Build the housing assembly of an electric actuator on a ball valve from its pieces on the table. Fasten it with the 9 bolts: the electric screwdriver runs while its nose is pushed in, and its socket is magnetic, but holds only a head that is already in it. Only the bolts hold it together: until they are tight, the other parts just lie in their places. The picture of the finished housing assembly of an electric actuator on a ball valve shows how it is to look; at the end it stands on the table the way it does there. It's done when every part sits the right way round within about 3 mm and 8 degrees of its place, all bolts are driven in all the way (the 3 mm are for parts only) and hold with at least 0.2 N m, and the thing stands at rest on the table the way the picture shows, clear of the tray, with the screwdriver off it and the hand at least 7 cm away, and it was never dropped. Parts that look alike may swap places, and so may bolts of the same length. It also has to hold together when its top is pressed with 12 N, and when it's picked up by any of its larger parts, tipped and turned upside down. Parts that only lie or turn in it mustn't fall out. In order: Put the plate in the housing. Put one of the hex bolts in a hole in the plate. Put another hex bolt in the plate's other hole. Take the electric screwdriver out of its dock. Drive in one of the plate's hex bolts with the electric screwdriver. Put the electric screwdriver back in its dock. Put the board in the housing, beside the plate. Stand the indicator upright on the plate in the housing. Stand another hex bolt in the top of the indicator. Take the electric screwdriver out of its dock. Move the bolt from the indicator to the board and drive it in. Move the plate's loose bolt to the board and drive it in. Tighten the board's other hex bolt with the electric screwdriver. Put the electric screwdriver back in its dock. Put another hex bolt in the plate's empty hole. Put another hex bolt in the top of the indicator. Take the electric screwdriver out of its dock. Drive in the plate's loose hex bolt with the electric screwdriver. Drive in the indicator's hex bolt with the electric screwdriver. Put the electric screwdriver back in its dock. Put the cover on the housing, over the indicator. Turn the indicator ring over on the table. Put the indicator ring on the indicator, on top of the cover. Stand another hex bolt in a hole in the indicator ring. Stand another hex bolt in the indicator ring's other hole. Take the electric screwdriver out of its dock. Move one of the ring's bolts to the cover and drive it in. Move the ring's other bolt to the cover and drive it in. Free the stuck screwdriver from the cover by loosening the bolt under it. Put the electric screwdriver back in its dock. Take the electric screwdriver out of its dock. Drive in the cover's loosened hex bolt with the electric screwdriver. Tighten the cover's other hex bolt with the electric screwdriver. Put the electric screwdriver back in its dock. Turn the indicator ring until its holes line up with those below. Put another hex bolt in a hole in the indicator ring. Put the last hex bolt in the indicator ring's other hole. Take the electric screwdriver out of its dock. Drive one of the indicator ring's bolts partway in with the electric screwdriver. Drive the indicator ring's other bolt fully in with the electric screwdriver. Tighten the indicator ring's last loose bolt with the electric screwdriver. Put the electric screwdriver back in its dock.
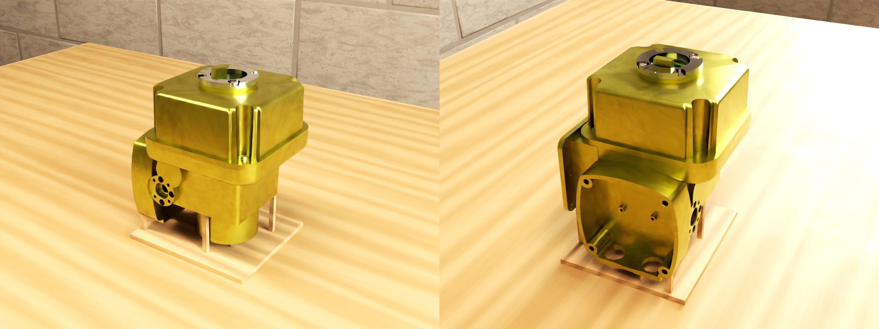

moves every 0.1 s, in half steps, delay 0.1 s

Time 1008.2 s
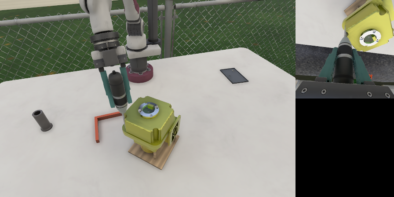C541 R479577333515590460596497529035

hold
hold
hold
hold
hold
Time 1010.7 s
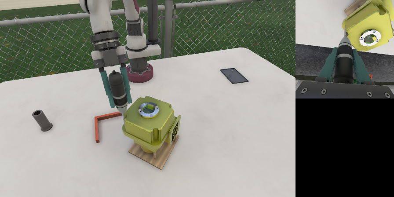C541 R479577333515590460596497529035

hold
hold
hold
hold
hold
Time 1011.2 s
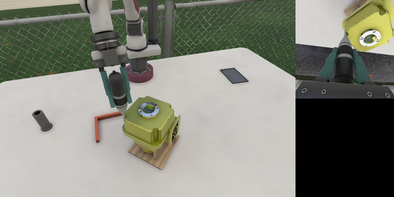C541 R479577333515591460596497529035

hold
hold
hold
hold
hold
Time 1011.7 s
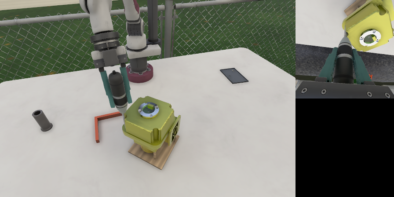C541 R479577333515591460596497529035

hold
hold
hold
hold
hold
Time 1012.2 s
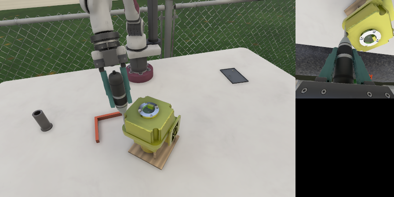C541 R479577333515591460596497529035

hold
hold
hold
hold
hold
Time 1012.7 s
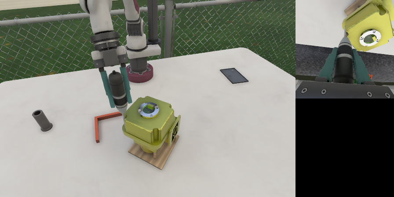C541 R479577333515591460596497529035

hold
hold
hold
hold
hold
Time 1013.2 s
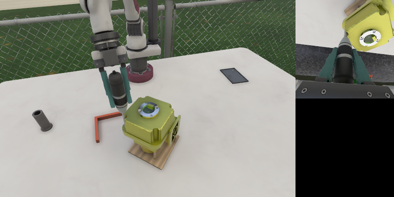C541 R479577333515590460596497529035

hold
hold
hold
hold
hold
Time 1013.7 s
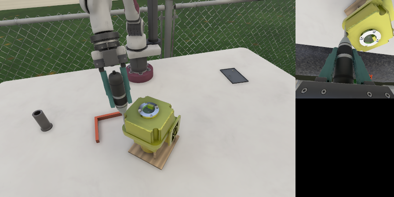C541 R479577333515591460596497529035

hold
hold
hold
hold
hold
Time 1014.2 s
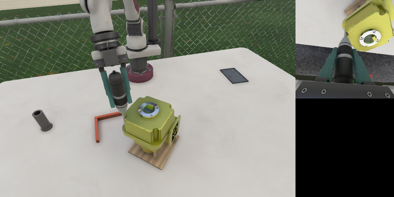C541 R479577333515590460596497529035

hold
hold
hold
hold
hold
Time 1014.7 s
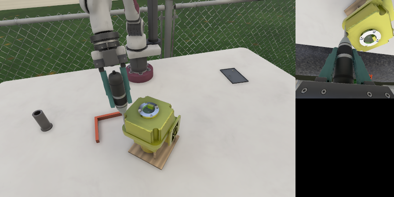C541 R479577333515591460596497529035

R502498499
hold
R501496497
hold
hold
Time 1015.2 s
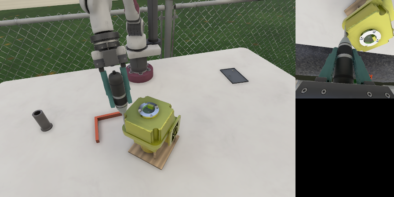C541 R479577333515591460596497529035

hold
hold
hold
hold
hold
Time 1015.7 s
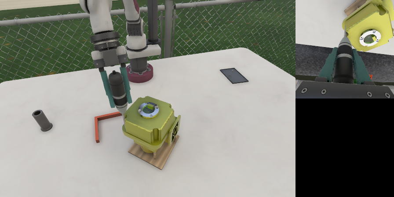C541 R479577333515591460596497529035

hold
hold
hold
R500494500
hold
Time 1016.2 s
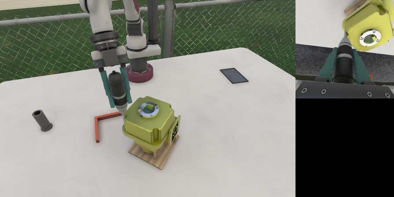C541 R479577333515591460596497529035

R500492500
R502490499500500500500
hold
hold
hold
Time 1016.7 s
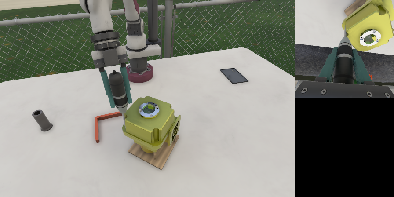C541 R479577333515591460596497529035

R500492500
hold
hold
hold
hold
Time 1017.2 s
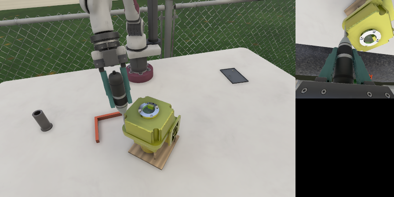C541 R479577333515591460596497529035

hold
hold
hold
hold
hold
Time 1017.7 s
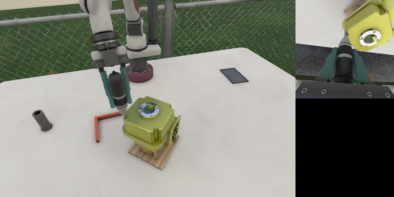C541 R479577333515590460596497529035

hold
hold
hold
hold
hold
